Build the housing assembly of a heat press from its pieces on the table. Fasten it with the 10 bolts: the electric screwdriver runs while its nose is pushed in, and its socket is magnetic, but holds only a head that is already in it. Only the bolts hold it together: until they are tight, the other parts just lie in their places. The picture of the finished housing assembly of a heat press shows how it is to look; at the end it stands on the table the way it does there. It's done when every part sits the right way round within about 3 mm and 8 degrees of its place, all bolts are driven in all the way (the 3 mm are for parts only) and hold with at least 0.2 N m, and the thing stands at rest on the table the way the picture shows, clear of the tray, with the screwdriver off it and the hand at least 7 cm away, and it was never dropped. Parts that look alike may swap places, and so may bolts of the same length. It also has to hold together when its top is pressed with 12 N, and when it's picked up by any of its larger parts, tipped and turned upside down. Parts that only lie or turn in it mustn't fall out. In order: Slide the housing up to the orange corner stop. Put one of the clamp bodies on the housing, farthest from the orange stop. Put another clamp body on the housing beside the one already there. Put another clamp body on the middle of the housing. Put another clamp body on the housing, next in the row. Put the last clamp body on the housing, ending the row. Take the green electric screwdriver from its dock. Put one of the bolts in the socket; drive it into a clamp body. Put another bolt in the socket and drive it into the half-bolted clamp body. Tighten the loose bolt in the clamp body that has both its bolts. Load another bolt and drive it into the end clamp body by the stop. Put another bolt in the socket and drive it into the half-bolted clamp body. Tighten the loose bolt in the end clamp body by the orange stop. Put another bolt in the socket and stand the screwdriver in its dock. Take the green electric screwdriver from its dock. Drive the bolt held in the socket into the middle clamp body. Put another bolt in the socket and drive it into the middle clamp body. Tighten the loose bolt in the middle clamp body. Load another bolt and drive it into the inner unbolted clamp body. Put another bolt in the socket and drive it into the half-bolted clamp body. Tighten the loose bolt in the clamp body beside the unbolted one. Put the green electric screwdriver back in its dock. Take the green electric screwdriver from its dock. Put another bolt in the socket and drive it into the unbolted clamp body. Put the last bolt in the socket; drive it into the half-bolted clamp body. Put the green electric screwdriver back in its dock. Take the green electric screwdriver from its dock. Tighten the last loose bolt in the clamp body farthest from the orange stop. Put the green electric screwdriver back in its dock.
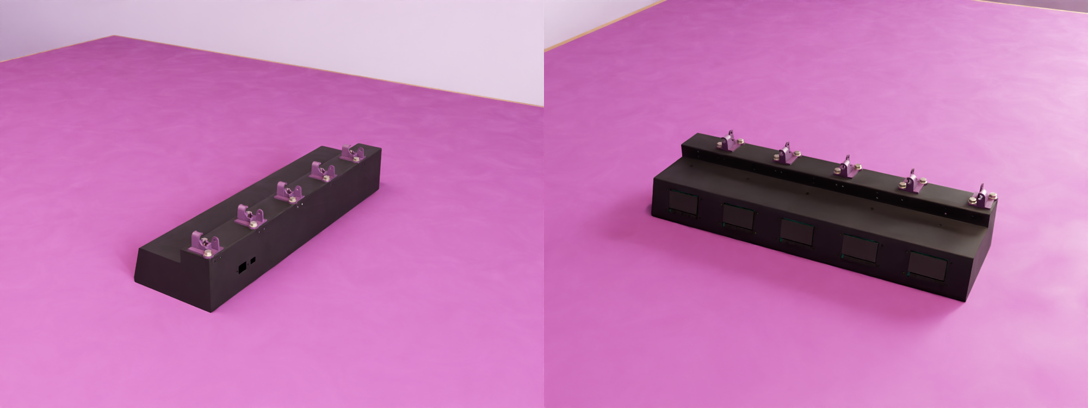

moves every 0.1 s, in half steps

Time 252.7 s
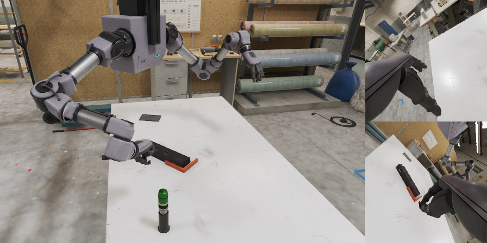C527 R468654462531591526512469594000t515540624i521551625m505543569r488541561l473539555e386587457 L595606592500600501449500586096t515512623i526395624m505394625r484394622l460398603e539614650

R508492590501464493500
R506488589500464494500
R507486582500468494500
R506488565500474494500i500496499
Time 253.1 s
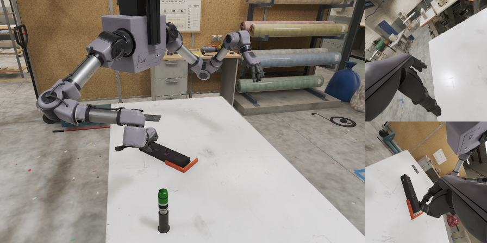C527 R469652481528590533486470594000t515540624i521551625m505543569r488541561l473539555e388597463 L595606592500600501449500586096t515512623i526395624m505394625r484394622l460398603e539614650

R504492547500482497500
R500494530500490497500
hold
R499500501500498500500
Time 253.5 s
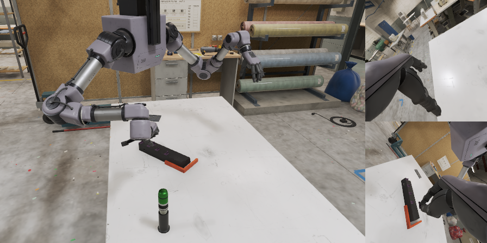C527 R469651488527590535477471593000t515540624i521551625m505543569r488541561l473539555e388602466 L595606591500600500449500586096t515512623i526395624m505394625r484394622l460398603e539613650

hold
hold
hold
hold
hold
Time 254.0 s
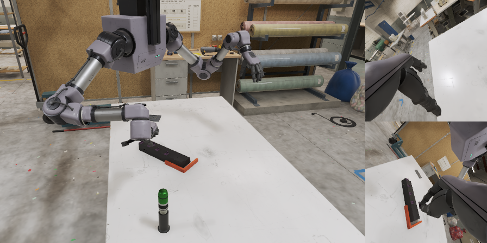C527 R469651488526590535477471593000t515540624i521551625m505543569r488541561l473539555e389603466 L595606591500600500449500586096t515512623i526395624m505394625r484394622l460398603e539613650

B499504506
B497513521
R502500504 B495524540
L502498507 B492533554
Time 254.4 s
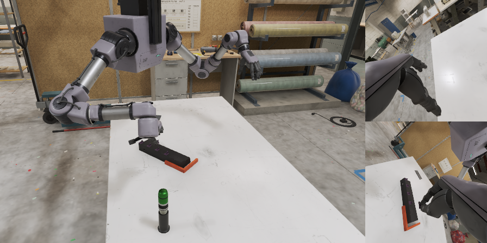C527 R476651494524590537471471591000t515540624i521551625m505543569r488541561l473539555e397603468 L595606605500600500443500582096t515512623i526395624m505394625r484394622l460398603e536614660

B491537561
B490538562
B491534555
B493527544
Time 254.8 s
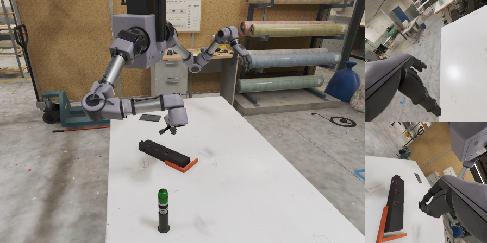C527 R495651518517590540455471584000t515540624i521551625m505543569r488541561l473539555e422603477 L592605648500600500430500571096t515512623i526395624m505394625r484394622l460398603e523613691

B496516527
hold
hold
hold
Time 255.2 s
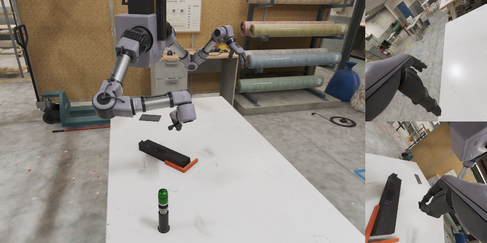C527 R499651524515590541451471582000t515540624i521551625m505543569r488541561l473539555e428603480 L589606659500600500426500568096t515512623i526395624m505394625r484394622l460398603e519613699

hold
hold
hold
hold
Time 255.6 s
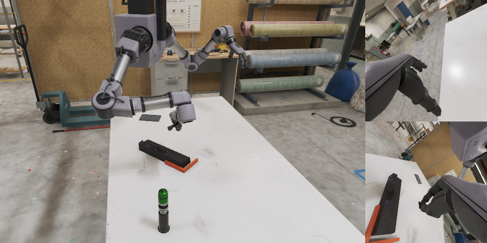C527 R499651524515590541451471582000t515540624i521551625m505543569r488541561l473539555e428603480 L589606658500600500426500568096t515512623i526395624m505394625r484394622l460398603e519613699

hold
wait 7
R500504500 L500504500
R500514500e500514500 L500514500e500514500
R500530500e500530497 L500530500e500532500
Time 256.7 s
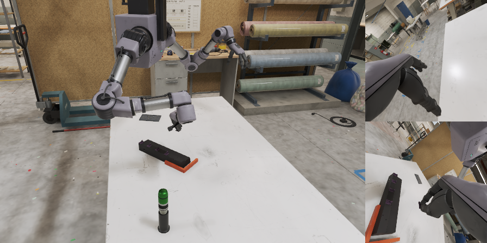C527 R499652524515590541451471582000t515540624i521551625m505543569r488541561l473539555e428604480 L590607659500600501426500568096t515512623i526395624m505394625r484394622l460398603e519615699

R500544500e500544497 L500544500e503546500
R500552500e500552497 L500552500e503552500
R500558500e500558497 L500558500e501560501
R500562500e501564496 L500562500e503566503
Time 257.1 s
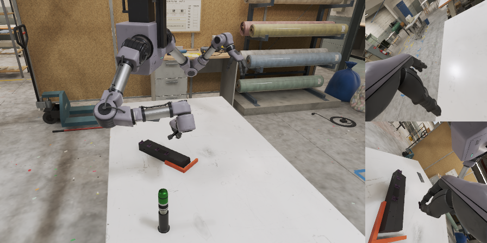C527 R499663524516590541451471582000t515540624i521551625m505543569r488541561l473539555e427615481 L590618659500600501426500568096t515512623i526395624m505394625r484394622l460398603e518625698

R500558500e501560490 L500558500e507566504
R501554501e502556486 L500554500e510564504
R501544501e503546481 L499542501e513556506
R501530501e503532479 L499528501e513544506
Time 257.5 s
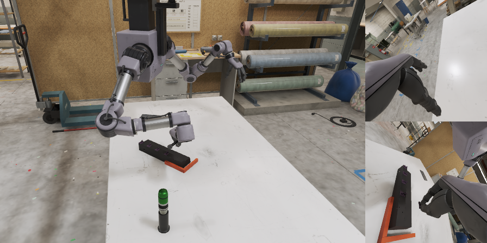C527 R499675524516590541452471582000t515540624i521551625m505543569r488541561l473539555e427627482 L590630658500600501426499568096t515512623i526395624m505394625r484394622l460398603e518636698

Re503514481 L500512500e513526506
R500502500
hold
hold
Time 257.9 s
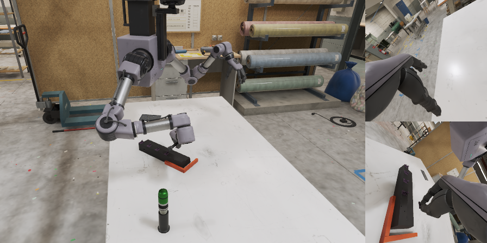C527 R499676524515590541451471582000t515540624i521551625m505543569r488541561l473539555e428628480 L590631658500600500426500568096t515512623i526395624m505394625r484394622l460398603e520639699

hold
hold
hold
hold
Rt501503499
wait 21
R500502500
